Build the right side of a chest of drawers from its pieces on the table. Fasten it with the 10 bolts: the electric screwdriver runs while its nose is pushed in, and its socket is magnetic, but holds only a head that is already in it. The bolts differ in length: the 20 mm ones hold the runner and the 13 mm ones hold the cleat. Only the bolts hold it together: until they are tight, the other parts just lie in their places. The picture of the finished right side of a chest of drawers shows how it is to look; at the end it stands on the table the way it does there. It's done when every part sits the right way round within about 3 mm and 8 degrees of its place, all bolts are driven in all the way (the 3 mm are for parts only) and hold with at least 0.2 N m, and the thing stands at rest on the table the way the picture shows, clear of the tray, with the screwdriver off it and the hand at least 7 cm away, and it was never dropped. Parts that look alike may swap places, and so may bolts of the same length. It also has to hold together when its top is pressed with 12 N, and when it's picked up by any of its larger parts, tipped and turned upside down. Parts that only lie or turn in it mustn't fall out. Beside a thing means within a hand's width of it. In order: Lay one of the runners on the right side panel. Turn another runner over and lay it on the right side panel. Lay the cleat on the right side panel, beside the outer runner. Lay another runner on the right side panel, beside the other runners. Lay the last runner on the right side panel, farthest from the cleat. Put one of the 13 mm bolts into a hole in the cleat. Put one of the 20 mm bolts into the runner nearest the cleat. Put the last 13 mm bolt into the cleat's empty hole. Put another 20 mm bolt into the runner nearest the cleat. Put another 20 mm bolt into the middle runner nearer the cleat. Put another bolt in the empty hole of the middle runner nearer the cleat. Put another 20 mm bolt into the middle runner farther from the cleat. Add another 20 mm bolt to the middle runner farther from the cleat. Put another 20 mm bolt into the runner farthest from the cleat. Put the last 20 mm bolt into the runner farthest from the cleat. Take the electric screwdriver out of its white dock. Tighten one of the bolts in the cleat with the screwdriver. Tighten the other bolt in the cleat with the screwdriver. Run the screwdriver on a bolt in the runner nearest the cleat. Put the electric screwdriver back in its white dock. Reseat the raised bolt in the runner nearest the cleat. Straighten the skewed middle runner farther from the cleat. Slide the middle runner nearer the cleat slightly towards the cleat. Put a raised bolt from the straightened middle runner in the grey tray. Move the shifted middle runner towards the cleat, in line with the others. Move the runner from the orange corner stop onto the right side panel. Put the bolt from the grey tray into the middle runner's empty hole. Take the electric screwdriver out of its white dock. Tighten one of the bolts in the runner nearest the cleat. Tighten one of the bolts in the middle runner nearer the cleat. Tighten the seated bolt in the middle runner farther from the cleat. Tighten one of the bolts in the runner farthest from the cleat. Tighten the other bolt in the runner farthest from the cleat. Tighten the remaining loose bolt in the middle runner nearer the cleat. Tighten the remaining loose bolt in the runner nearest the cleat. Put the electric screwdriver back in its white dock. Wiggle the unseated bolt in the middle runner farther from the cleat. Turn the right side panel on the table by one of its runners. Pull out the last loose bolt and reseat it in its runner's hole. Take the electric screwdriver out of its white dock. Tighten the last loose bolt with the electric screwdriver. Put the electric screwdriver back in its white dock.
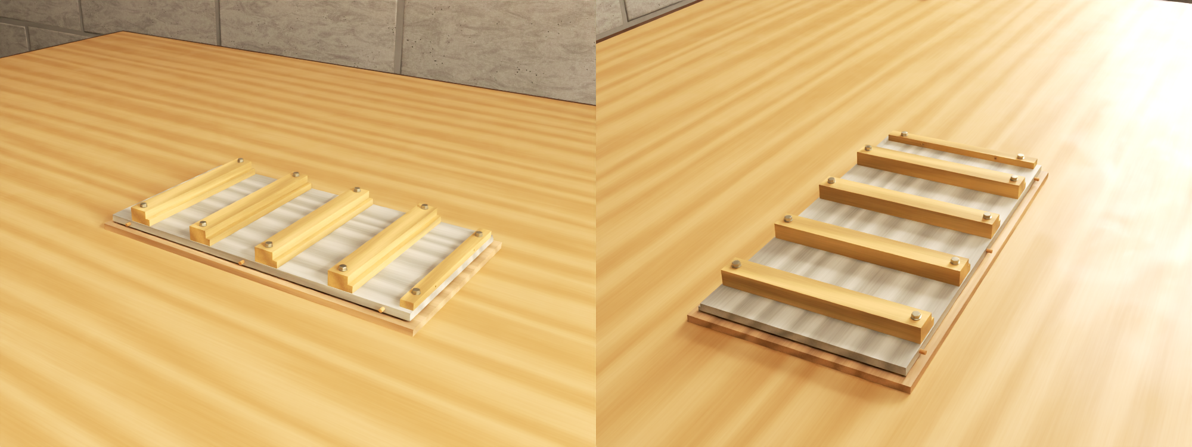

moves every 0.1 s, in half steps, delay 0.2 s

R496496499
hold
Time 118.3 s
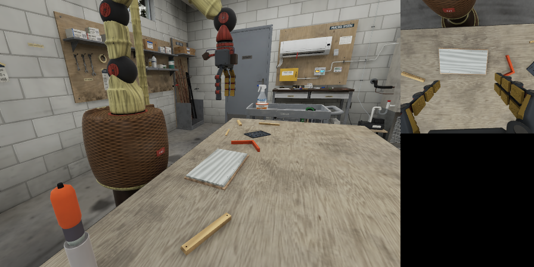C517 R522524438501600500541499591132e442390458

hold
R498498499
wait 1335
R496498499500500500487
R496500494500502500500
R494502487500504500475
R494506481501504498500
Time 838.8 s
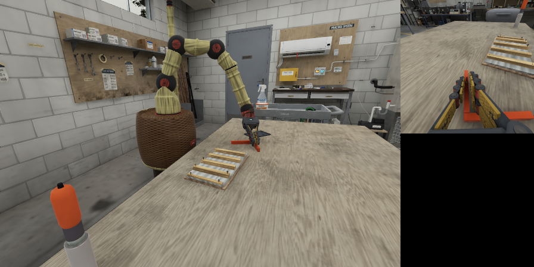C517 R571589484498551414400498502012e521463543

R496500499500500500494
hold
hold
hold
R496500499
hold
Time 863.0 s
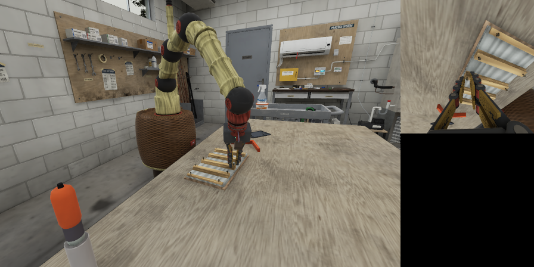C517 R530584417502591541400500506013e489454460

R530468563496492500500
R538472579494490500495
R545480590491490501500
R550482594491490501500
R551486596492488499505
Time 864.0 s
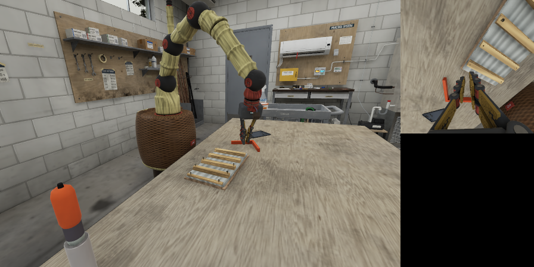C517 R551575456496596528401499490011e498435488

R546496592494488498500
R548496593493488497500
R550496594493490497500
R552496595493490497500
R552496595493490497500
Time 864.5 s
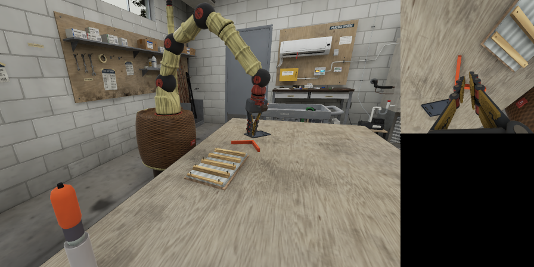C517 R567574484495598519402499479011e506431507

R548496593493490497500
R546498592493488497500
R549500591493488495500
R549508591493490495500
R549514591493490495500
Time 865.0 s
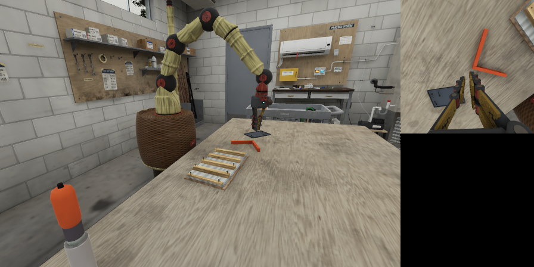C517 R579575507495599511405498469011e511430519

R546518592493488495500
R544518592493488495500
R538520585495490496500
R532524572495492496500
R525528552497494497500
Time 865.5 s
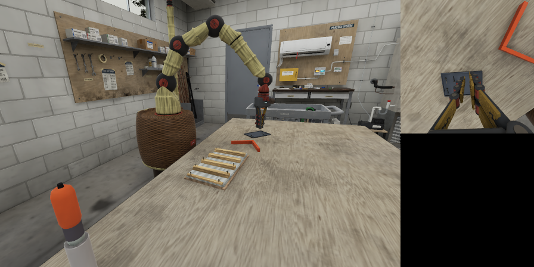C517 R592580532497600503408498460011e519435534

R517528534499496497500
R509526516
R502518505
R497510501501500498500
hold
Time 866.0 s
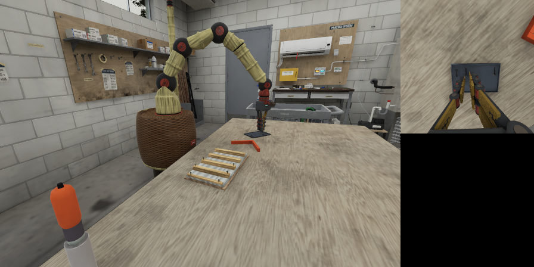C517 R598588542498600500410498457011e526442542

hold
hold
hold
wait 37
R498500499
R498504499
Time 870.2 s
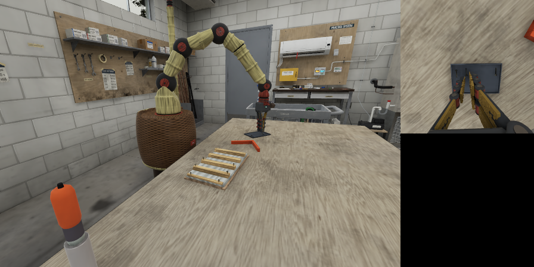C517 R598588543499600500410499457011e526442542

R498510499500498500500
R499516497
R499518497
R498512499
R500504500
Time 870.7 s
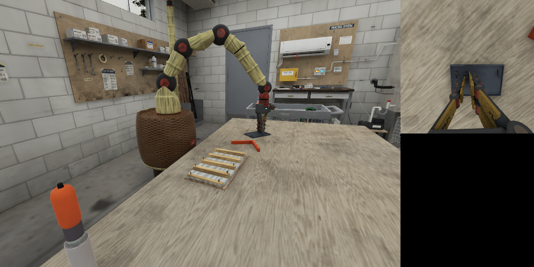C517 R598592542498600500410499456011e527444542

hold
hold
R498498499501498498496
hold
R498498499500500500500
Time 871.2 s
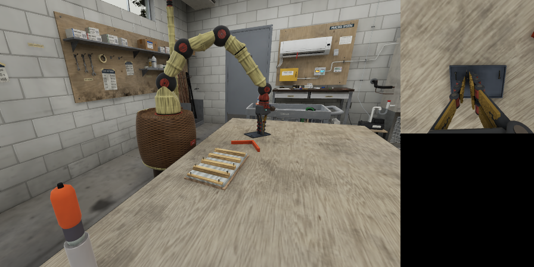C517 R598593542499600500411499455011e528446542

hold
hold
hold
R496496500500500500497
hold
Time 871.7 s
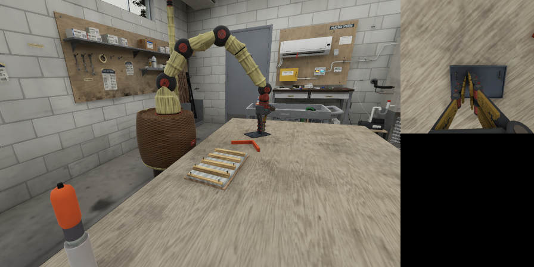C517 R599593542499600500411499455007e528446542

R498496499
hold
hold
hold
hold
hold
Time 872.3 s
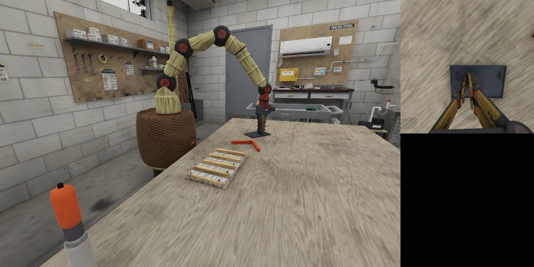C517 R598593542498600500411499455006e528446542

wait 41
R498492499
R498486499
R494476493501502498500
R489466483500504500500
R479458464500508500500
R474454445500512500500
R466458427500518500500
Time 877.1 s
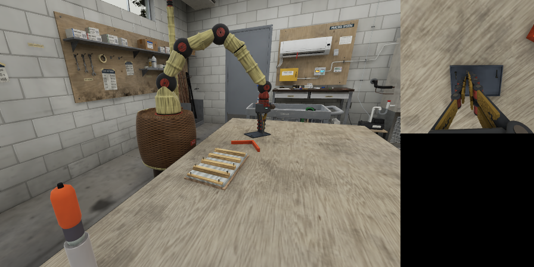C517 R598589541499600500410499457006e526443541

R459464416500520500500
R455476410499522502500
R458484407499522502500
R457494406499524502500
R455498404498524499500
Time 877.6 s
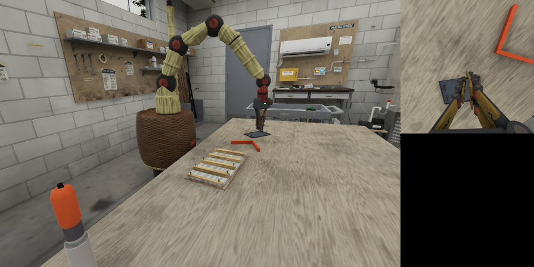C517 R589580522499600501404500471006e517434531

R453504405498522499500
R455506406497522501500
R460512414499520502500
R466520425499518502500
R473524442498514499500
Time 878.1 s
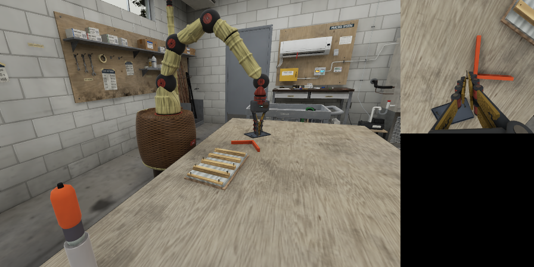C517 R577581497500600501400500492006e511432519

R480524462498510499500
R487520482
R494518493
R498512499
R498506499498500499506
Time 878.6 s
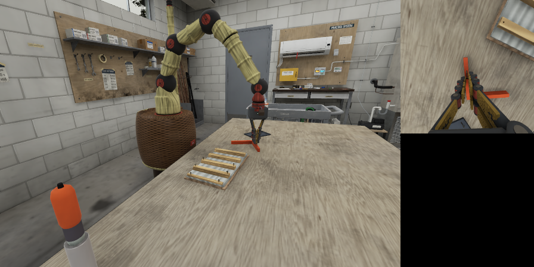C517 R571588483499600501400499504006e512436510

hold
hold
hold
hold
hold
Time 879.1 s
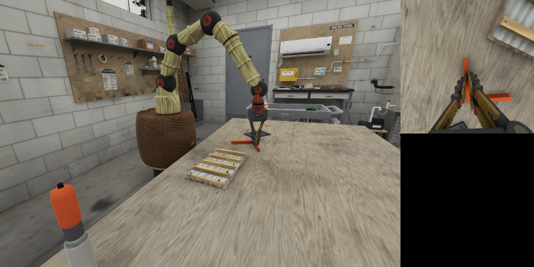C517 R571589483499600500400499504010e512437510

hold
R498496499
R498494499497500501500
R498488499489500500500
R497482501480498501500
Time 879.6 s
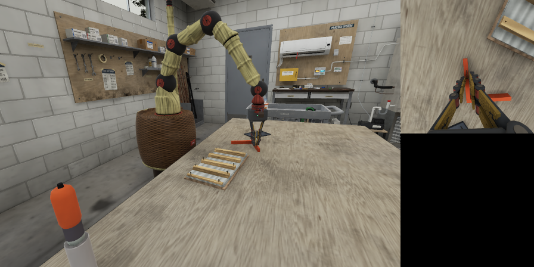C517 R571589483499600501400499504012e512437510

R496482500467498502500
R495484502454498502500
R497488503445498503500
R499494502440498501500
R500498500435498501500
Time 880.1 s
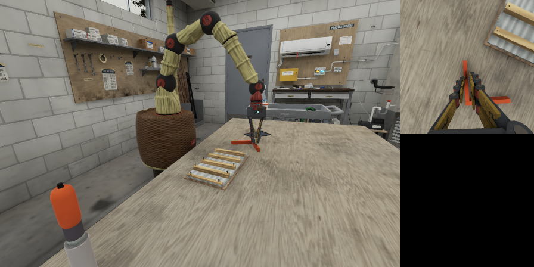C517 R571586483498597478400499503012e512435519

R500498500434498500500
R501500503436498499500
R499500504442498499500
R499500504455500500500
R497498501468500501500
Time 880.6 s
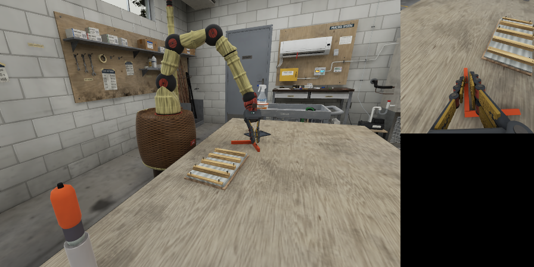C517 R571586484497571430400498502012e518448537

R496498499481500499500
R496498499
hold
R498496499498500499500
hold
